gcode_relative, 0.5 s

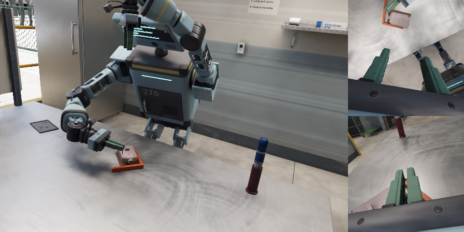R 578 27 96, -11 98 -15, 99 11 -1, 6. L 478 -10 492, 0 0 -100, -76 -66 0, 53. Base. Camera 1410 498 603, -90 -28 -35, -33 94 10

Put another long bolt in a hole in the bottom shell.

T1 G91 G1 X1.5 Y3.7 Z-7.8 A0.4 B-0.3 C0.1 S0.0
